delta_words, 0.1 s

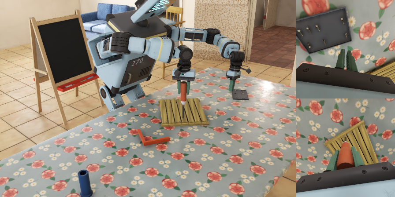R 160 621 1383, 0 100 1, -96 0 27, 34. L 497 756 1694, -13 98 -16, -61 -20 -77, 7. Base. Camera 810, -2 43 90, 100 4 0

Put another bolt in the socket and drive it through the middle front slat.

R up 1 tipaway 0 close 34 L right 25 down 9 away 31 tipaway 8 ccw 15 tipright 3 open 1 B500500500
